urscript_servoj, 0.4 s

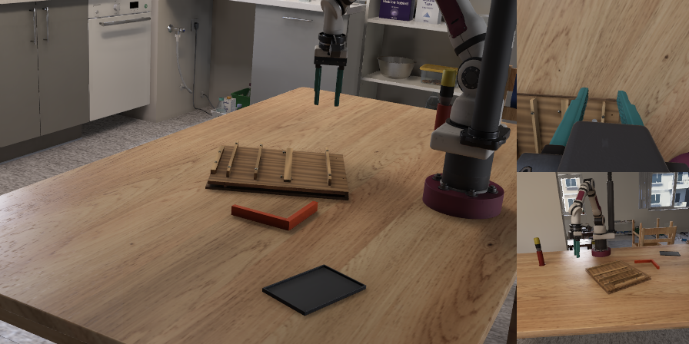R joints 17 30 98 -21 57 37, 405 -143 143, 3 -8 -100, -91 -41 1, 40. Camera -309 1556 567, 44 -84 -32, -87 -49 6
servoj([0.2980, 0.5282, 1.7077, -0.3619, 0.9977, 0.6389])
rq_move(129)

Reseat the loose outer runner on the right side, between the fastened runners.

servoj([0.1167, 0.6404, 1.7051, -0.2778, 0.9019, 0.8008])
rq_move(169)
